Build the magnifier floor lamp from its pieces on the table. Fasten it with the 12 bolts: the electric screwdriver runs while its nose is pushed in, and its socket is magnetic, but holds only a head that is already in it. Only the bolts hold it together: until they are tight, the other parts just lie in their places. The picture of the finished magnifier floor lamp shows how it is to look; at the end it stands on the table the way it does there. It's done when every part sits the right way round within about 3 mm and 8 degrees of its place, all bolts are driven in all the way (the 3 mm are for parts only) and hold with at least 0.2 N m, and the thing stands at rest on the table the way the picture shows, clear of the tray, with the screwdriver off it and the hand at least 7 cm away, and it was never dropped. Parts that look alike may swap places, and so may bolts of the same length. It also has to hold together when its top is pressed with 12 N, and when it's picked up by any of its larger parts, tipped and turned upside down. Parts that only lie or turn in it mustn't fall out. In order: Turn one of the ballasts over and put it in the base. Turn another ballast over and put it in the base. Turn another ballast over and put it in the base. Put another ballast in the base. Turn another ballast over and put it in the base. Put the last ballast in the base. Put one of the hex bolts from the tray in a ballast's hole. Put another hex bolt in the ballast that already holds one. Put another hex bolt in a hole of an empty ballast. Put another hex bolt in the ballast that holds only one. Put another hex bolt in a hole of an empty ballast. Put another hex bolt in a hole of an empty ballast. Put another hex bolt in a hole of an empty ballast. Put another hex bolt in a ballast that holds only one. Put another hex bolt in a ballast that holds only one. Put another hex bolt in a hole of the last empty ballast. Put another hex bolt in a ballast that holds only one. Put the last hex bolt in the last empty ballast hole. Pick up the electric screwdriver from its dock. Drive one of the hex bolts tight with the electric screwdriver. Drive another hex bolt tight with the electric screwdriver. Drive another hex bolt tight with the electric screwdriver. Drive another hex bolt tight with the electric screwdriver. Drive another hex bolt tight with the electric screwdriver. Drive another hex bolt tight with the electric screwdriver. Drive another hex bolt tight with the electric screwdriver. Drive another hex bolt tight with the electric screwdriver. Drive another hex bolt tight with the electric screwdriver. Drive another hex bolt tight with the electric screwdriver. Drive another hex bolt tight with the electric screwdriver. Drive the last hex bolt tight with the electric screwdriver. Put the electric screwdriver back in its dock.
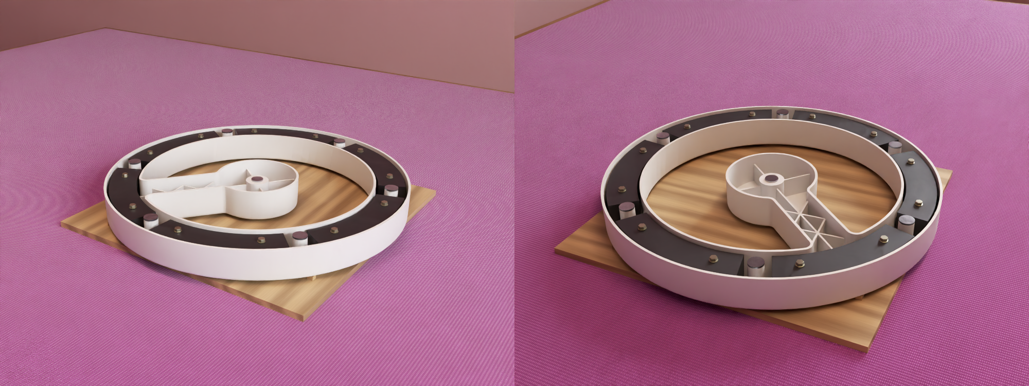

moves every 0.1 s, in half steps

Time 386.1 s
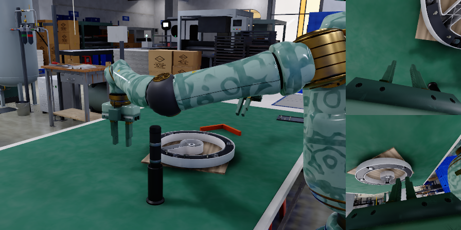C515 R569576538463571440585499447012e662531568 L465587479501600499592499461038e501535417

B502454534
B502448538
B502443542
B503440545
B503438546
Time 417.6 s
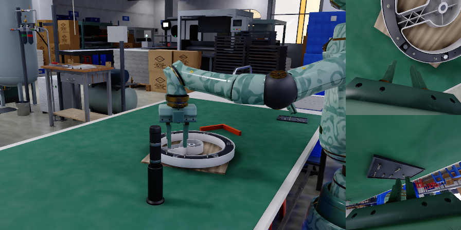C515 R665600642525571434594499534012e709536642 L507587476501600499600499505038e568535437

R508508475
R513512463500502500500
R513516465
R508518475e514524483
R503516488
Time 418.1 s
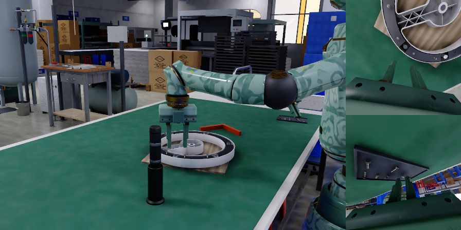C515 R668604635524571434594499534012e714540638 L508587476501600499600499505038e568535437

R502512496
R502506498
R500502500
hold
hold
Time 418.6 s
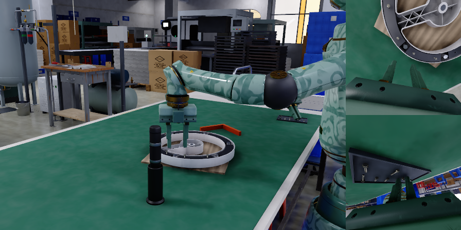C515 R668606634524571434594500534012e714542637 L508587475501600499600499505038e568535437

R500500500500500500488
hold
hold
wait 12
R502492500
R500480498
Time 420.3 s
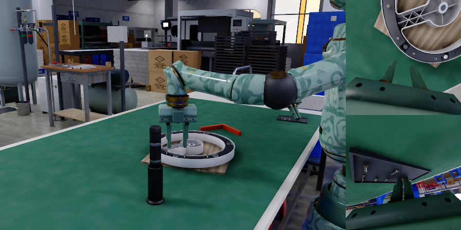C515 R668605634524571434594499534006e714541637 L507587476501600499600499505038e568535437

R491466487499498506500
R482458474499494512500
R464468453498488518500
R448484433496484526500e499530488
R439490424497482530500
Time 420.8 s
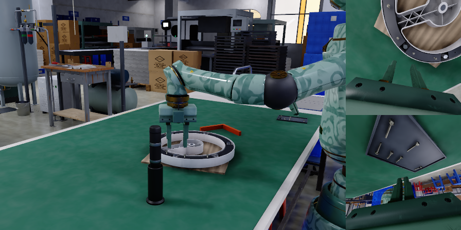C515 R660597624520573435590513542006e716542636 L508587476501600499600499505038e568535436

R437490424499482532500e489546485
R437492424499482532500
R439494424497482532500e475554484
R437496422499482532500
R435496418501480532500e460560480
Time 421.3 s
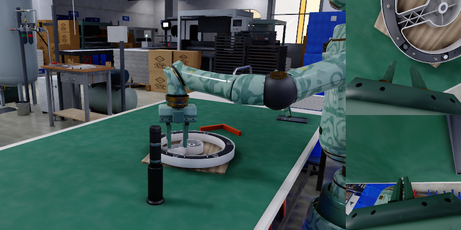C515 R645595605510577437575535555006e710555633 L507587476501600499600499505038e568535436

R435496418501480530500
R435496420501482530500e448562471
R435494422503480532500
R435494420503480532500e437564462
R437494422503480530500
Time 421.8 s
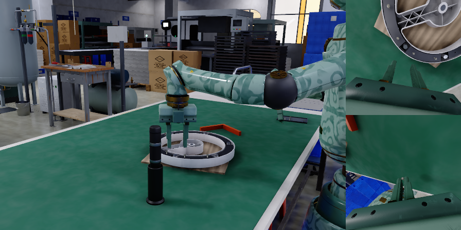C515 R627594583500580440550552569006e694571626 L508586476501600499600499505038e568535436

R435494422505480531500e428554453
R435492422505480531500
R439492424505480531500e429546439
R438492426507478531500
R437494424507478529500e432534430
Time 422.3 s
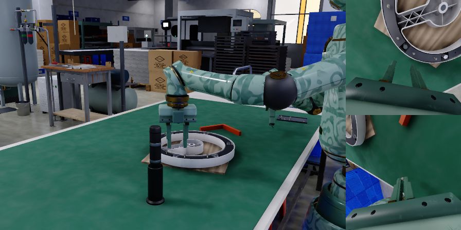C515 R608592560488582444516558580006e674583612 L508587476501600499600499505038e568535436

R437494424509480529500
R437494424509480529500e439524418
R435494424509478529500
R433494420511478529500e446510413
R435492422511480529500
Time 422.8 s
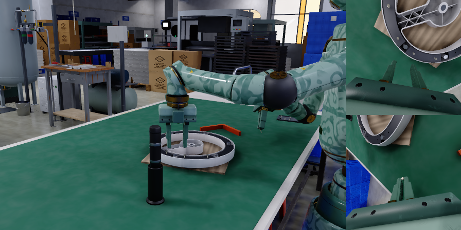C515 R592591541478582447488552585006e657589590 L507587476501600499600499505038e568535436

R439490424511480529500
R437490422513478529500e454492432
R435492424513478529500
R435492424514480527500
R437492424514480527500
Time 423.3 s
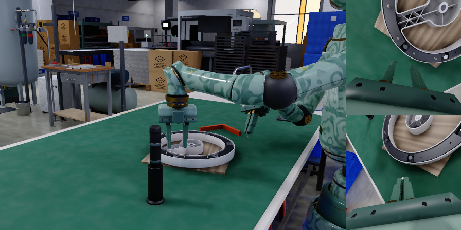C515 R573589518466581451457533584006e643585573 L507587475501600499600499505038e568535436

R437492424514480527500
R437490424516480528500
R437490424516478528500
R440494428516480528500e439454488
R453508444512484521500
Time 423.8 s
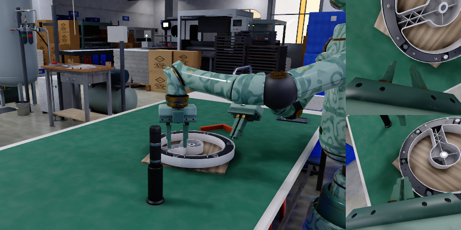C515 R555587497456578455436508576006e627575566 L507587475501600499600499505038e568535436

R469524461509488515500
R484526478505494509500
R495522493
R500514500
R502506500
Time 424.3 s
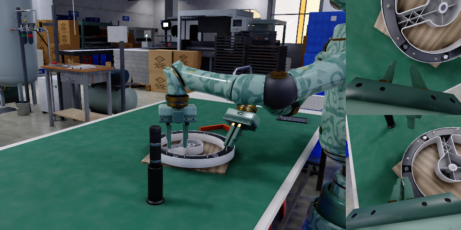C515 R551593491453577456432500573006e625572564 L507587476501600499600499505038e568535436

hold
hold
hold
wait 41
R498500504
R493500505498500500500
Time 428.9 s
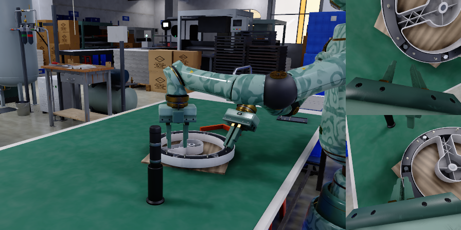C515 R550593492453577456432500573006e625572564 L507587475501600499600499505038e568535436

R491500505
R491500505498500498500
R493502505
R494502503
R498502502
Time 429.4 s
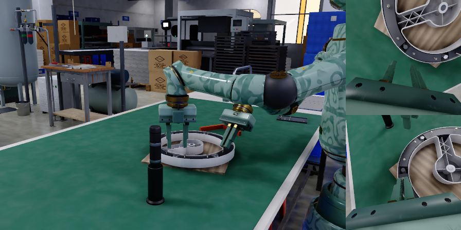C515 R548594493454577455431502573006e624572565 L507587476501600499600499505038e568535436

R500502500
R500504500
hold
R502502500
R502504500
